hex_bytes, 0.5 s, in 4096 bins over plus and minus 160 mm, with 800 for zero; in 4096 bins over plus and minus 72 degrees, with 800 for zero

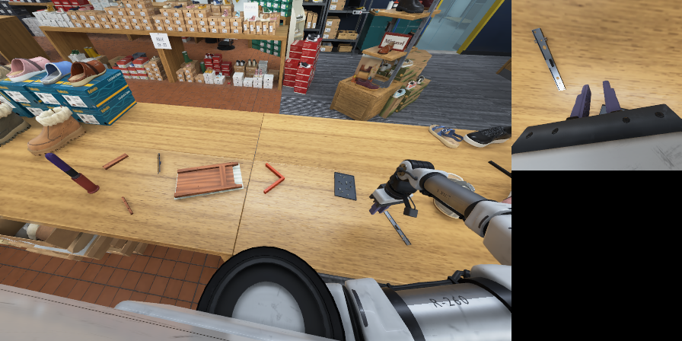R 471 609 309, 1 100 -5, -99 1 -17, 24. Base. Head 9 50. Camera 689, 0 77 64, 100 0 0

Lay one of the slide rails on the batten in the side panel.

A383E091A7FD7B9804C92800800800800800
